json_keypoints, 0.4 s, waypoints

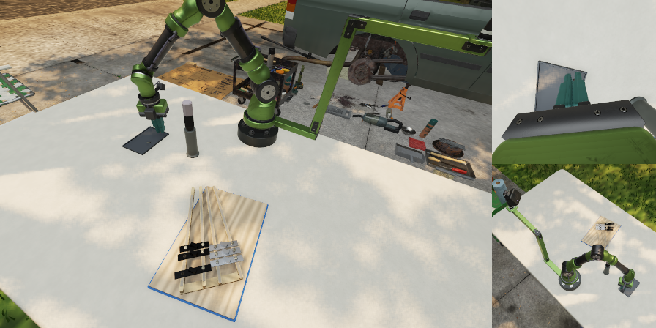R 219 -327 31, -12 -1 -99, -47 88 5, 6. Camera 721 275 562, -66 -29 -69, -47 88 8
{"arm": {"points": [232.9, -325.8, 150.5, 224.9, -338.4, 30.7, 212.5, -315.5, 32.0]}}

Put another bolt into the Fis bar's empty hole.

{"arm": {"points": [249.9, -267.4, 296.7, 242.4, -276.3, 176.8, 230.0, -260.6, 178.1]}}
